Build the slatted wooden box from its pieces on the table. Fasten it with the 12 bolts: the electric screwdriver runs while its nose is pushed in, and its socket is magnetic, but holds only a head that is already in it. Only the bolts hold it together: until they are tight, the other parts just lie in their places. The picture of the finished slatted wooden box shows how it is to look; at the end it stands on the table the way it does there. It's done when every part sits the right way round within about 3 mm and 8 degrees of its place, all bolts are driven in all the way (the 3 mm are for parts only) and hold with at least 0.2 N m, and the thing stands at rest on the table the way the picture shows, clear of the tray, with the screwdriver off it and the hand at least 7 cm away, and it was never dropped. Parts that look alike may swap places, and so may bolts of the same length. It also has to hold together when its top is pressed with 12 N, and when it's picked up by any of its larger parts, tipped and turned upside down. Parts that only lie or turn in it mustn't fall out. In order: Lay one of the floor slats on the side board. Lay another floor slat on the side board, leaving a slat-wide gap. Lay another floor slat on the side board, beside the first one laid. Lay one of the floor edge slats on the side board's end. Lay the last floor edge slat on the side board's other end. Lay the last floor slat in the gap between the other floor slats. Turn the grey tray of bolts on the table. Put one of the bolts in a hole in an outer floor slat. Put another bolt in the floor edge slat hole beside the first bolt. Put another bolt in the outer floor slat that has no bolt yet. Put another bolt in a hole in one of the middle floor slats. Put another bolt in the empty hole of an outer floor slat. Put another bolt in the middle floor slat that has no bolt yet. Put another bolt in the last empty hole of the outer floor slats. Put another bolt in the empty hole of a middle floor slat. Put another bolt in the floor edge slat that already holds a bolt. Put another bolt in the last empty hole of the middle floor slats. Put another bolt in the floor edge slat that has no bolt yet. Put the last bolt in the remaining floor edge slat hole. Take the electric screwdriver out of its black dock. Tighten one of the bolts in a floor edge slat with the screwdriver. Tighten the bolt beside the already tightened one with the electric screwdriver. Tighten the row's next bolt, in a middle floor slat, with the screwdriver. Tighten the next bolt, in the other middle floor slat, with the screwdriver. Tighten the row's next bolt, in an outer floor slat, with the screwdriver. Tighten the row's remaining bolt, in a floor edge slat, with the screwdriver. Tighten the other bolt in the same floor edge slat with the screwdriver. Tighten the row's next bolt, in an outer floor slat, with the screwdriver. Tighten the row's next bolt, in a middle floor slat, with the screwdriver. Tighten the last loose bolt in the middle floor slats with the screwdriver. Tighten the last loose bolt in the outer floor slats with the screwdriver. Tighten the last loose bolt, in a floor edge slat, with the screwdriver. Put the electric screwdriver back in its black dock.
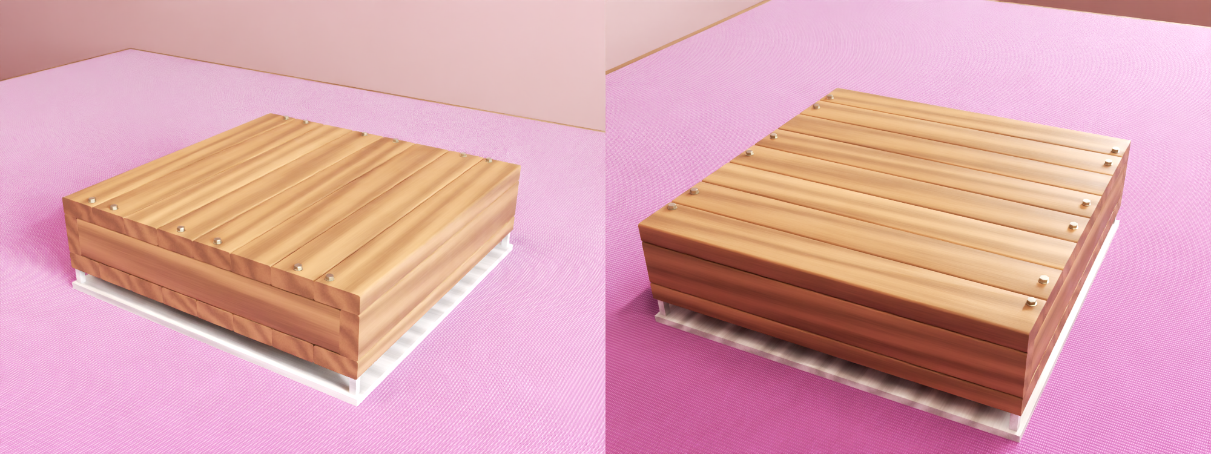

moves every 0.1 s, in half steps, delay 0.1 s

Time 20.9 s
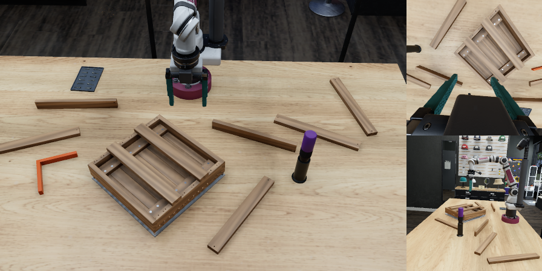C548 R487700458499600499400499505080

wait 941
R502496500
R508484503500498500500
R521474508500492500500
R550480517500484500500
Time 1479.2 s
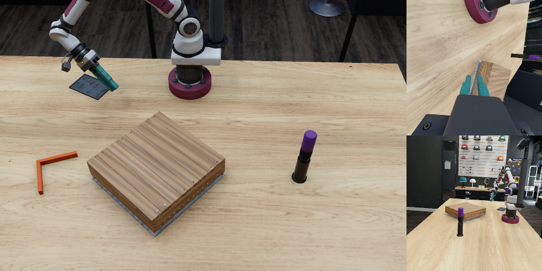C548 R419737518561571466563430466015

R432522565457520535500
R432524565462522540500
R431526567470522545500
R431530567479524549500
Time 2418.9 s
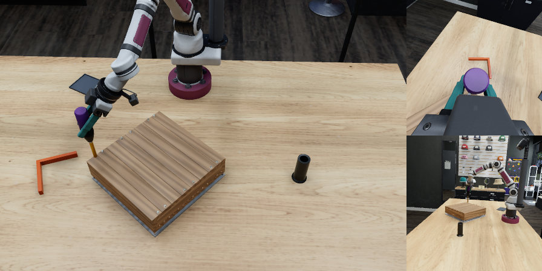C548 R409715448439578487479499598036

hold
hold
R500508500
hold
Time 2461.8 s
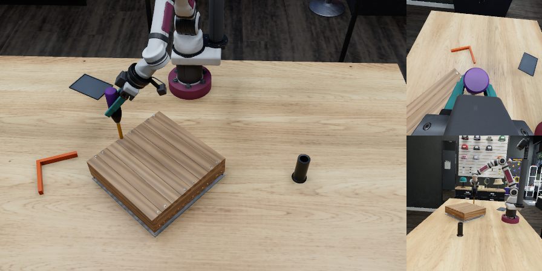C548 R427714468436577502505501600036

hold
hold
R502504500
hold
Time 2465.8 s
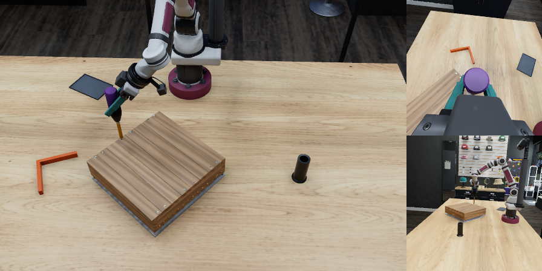C548 R427714468436577503505500600036

hold
hold
hold
hold
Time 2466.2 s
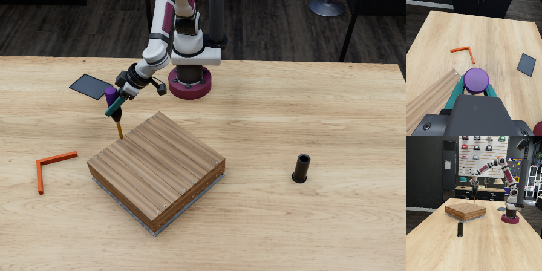C548 R427714468436577503505500600036

hold
hold
hold
hold
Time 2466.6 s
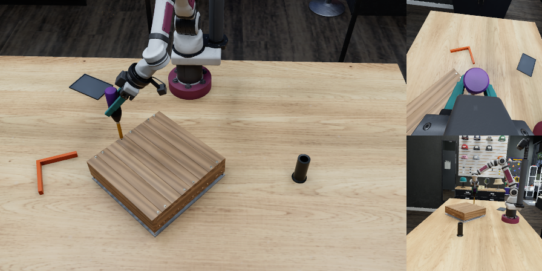C548 R427714468436577503505500600036

hold
hold
hold
hold
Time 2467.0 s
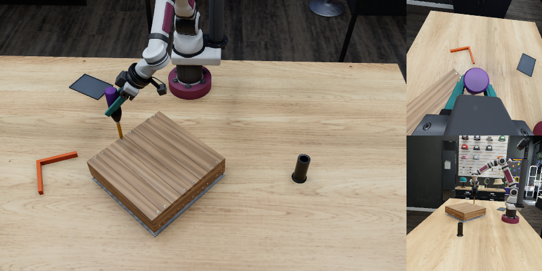C548 R427714468436577503505500600036

hold
hold
hold
hold
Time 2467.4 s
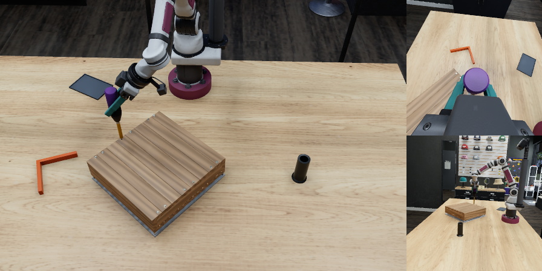C548 R427714468436577503505500600036

hold
hold
hold
hold
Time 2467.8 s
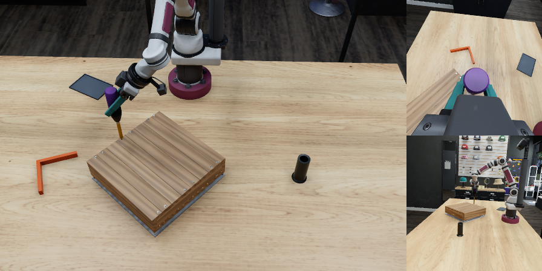C548 R427714468436577503505500600036

hold
hold
hold
hold
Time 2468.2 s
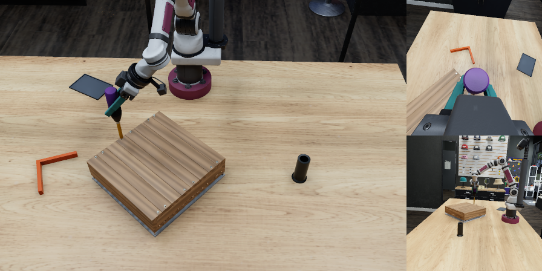C548 R427714468436577503505500600036

hold
hold
hold
hold
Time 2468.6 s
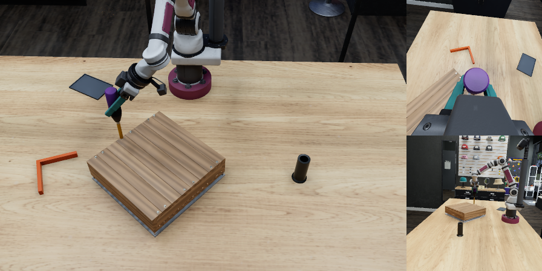C548 R427714468436577503505500600036

hold
hold
hold
hold
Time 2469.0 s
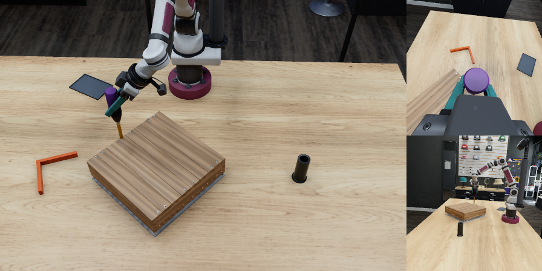C548 R427714468436577503505500600036

hold
hold
hold
hold
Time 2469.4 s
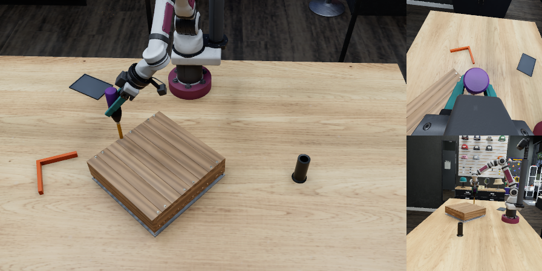C548 R427714468436577503505500600036

hold
hold
hold
hold
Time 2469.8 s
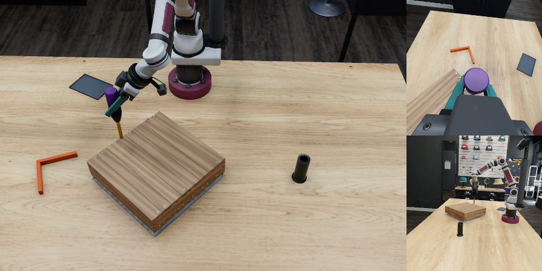C548 R427714468436577503505500600036

hold
hold
hold
hold
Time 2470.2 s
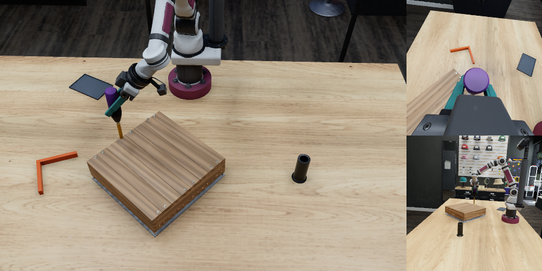C548 R427714468436577503505500600036

hold
hold
hold
hold
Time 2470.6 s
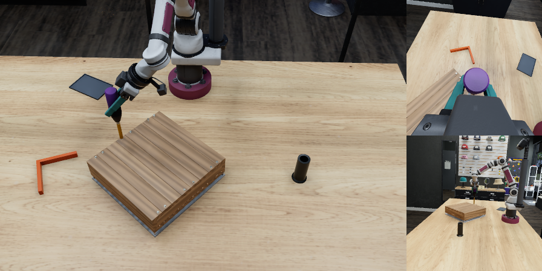C548 R427714468436577503505500600036

hold
hold
hold
hold
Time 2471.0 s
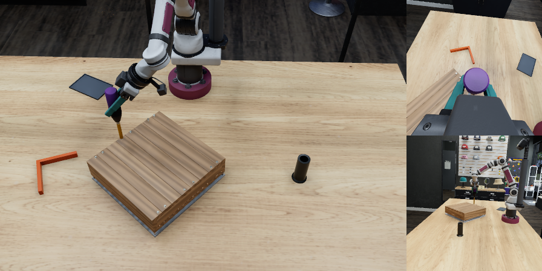C548 R427714468436577503505500600036

hold
hold
hold
hold
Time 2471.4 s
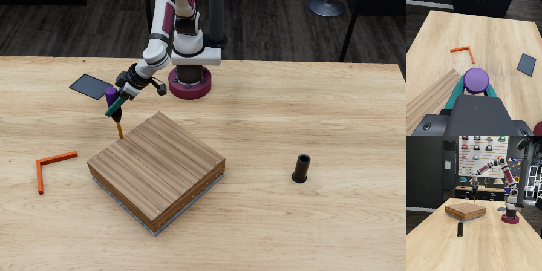C548 R427714468436577503505500600036

hold
hold
hold
hold
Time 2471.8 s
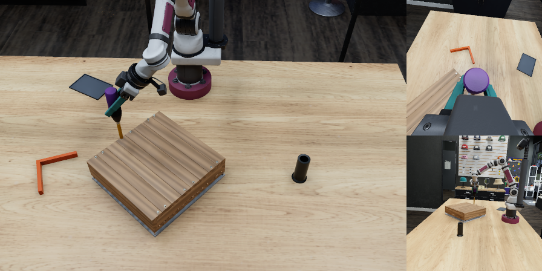C548 R427714468436577503505500600036

hold
hold
hold
hold
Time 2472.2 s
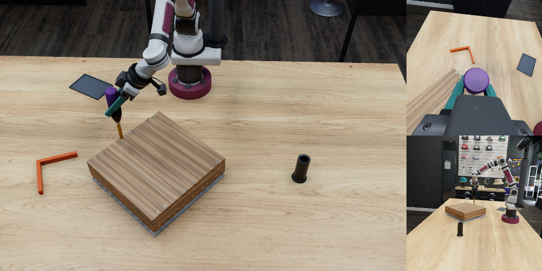C548 R427714468436577503505500600036

hold
hold
hold
hold
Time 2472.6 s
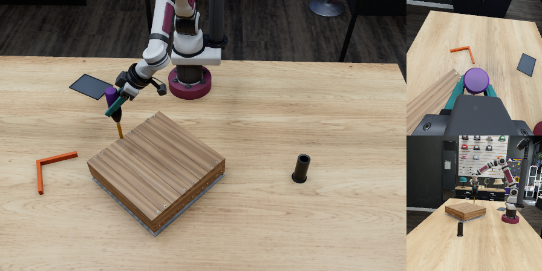C548 R427714468436577503505500600036

hold
hold
hold
hold
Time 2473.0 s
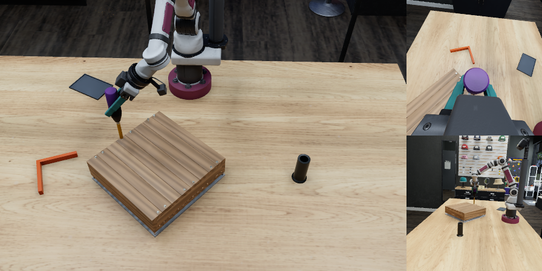C548 R427714468436577503505500600036

hold
hold
hold
hold
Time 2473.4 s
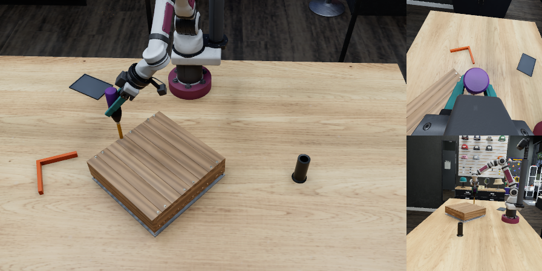C548 R427714468436577503505500600036

hold
hold
hold
hold
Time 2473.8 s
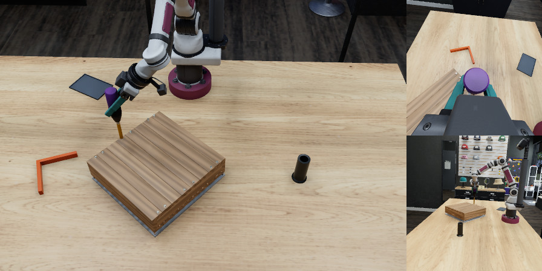C548 R427714468436577503505500600036

hold
hold
hold
hold
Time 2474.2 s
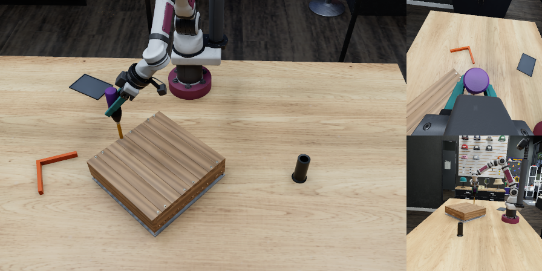C548 R427714468436577503505500600036

hold
hold
hold
hold
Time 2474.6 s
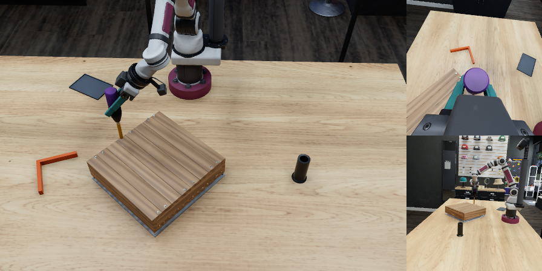C548 R427714468436577503505500600036

hold
hold
hold
hold
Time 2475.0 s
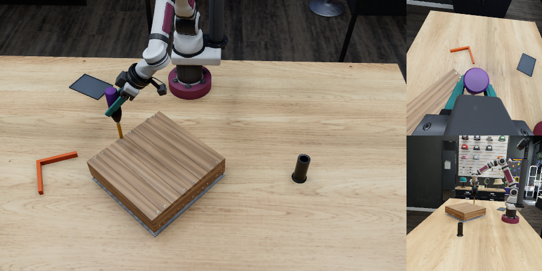C548 R427714468436577503505500600036

hold
hold
hold
hold
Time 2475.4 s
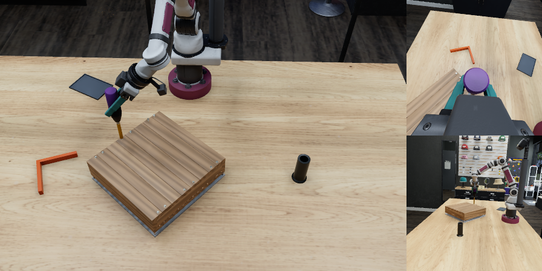C548 R427714468436577503505500600036

hold
hold
hold
hold
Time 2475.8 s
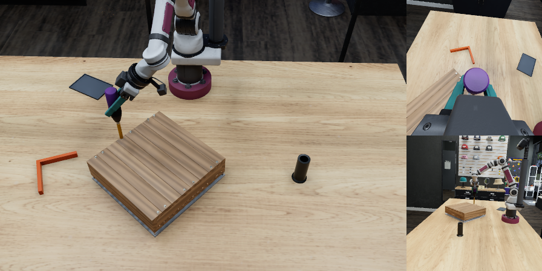C548 R427714468436577503505500600036

hold
hold
hold
hold
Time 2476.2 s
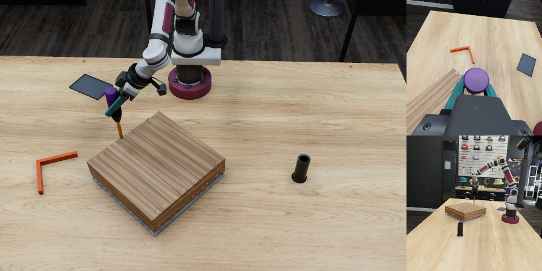C548 R427714468436577503505500600036

hold
hold
hold
hold
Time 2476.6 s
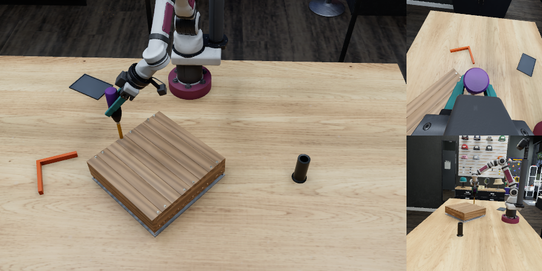C548 R427714468436577503505500600036

hold
hold
hold
hold
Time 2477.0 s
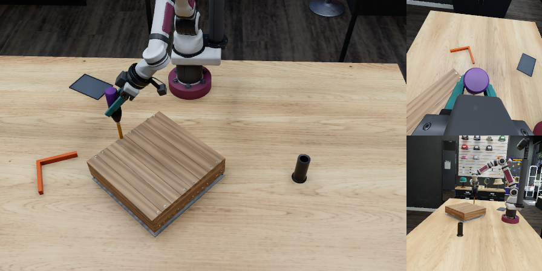C548 R427714468436577503505500600036

hold
hold
hold
hold
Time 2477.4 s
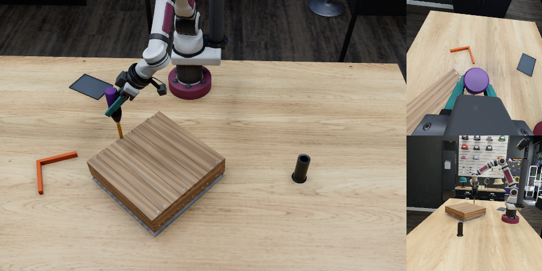C548 R427714468436577503505500600036

hold
hold
hold
hold
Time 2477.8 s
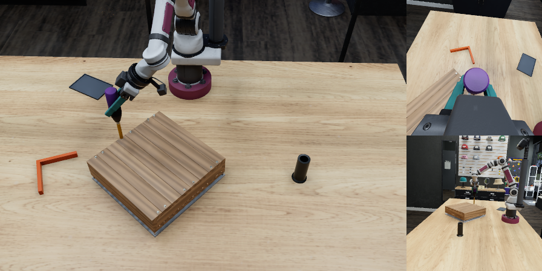C548 R427714468436577503505500600036

hold
hold
hold
hold
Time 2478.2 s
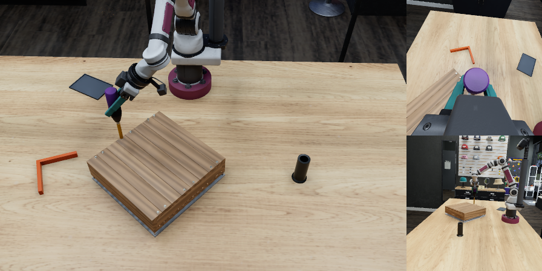C548 R427714468436577503505500600036

hold
hold
hold
hold
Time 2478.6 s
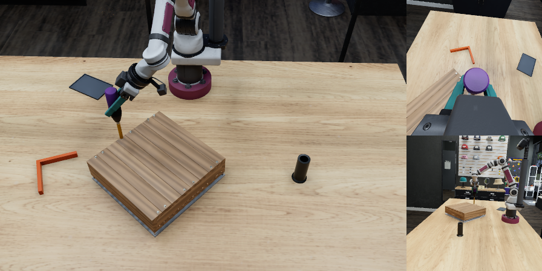C548 R427714468436577503505500600036

hold
hold
R500502500501500496500
hold
R502504500
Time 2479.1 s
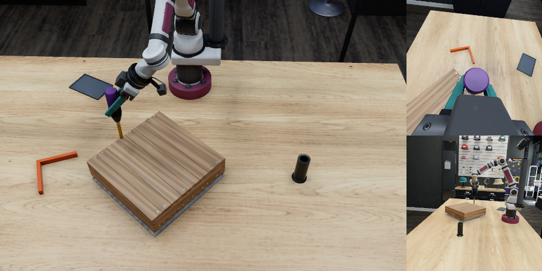C548 R427714468437577504505500600036

R502506500
R502506500
R500506500
hold
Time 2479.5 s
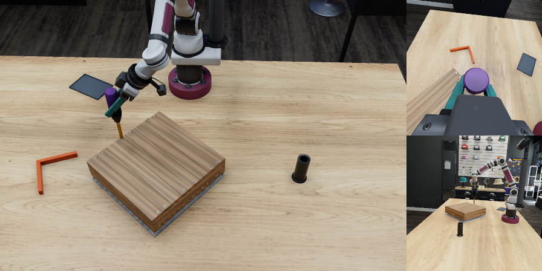C548 R427714468437577504505500600036

R502506500
hold
hold
hold
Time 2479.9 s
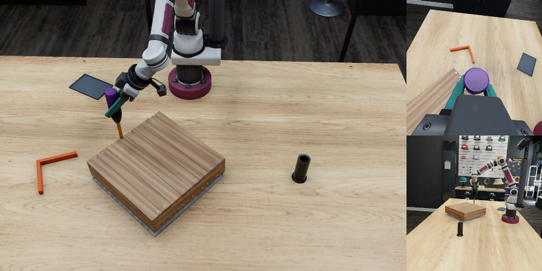C548 R427715468437577504505499600036

R500506500
hold
hold
hold
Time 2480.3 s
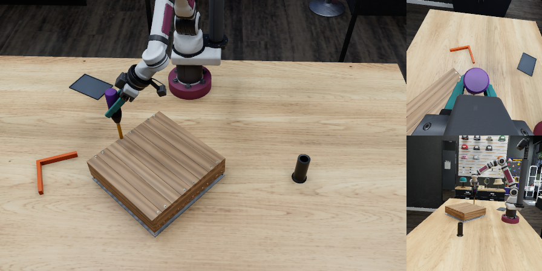C548 R427715468437578504505499600036

hold
R502506500
hold
hold
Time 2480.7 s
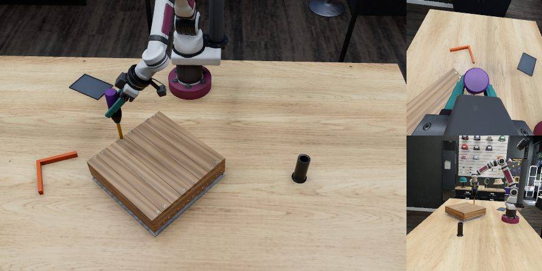C548 R427715468437577504505499600036

R500506502
hold
hold
hold
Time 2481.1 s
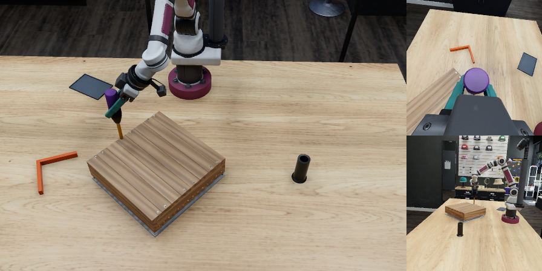C548 R427715468437578503505500600036

R502506500
hold
R500506500
hold
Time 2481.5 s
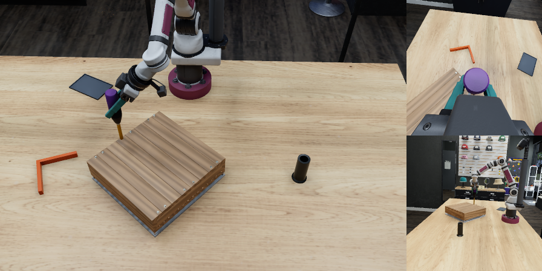C548 R427715468437577504505500600036

hold
hold
R502506500
hold
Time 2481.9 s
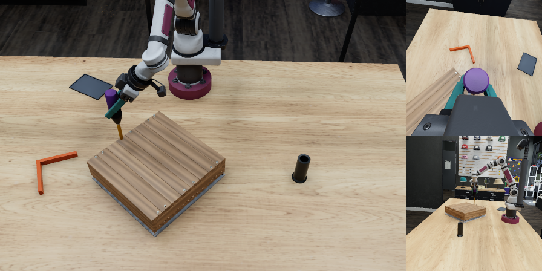C548 R427716468437578504505499600036

hold
hold
R500506500
hold
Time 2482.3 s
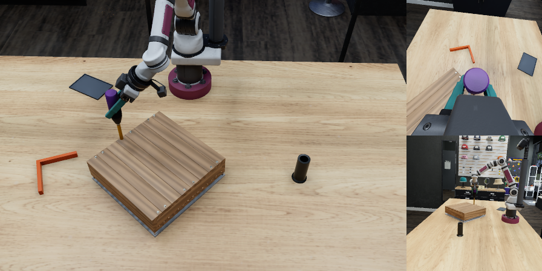C548 R427716468437577504505499600036

R500506500
hold
R502506502
hold
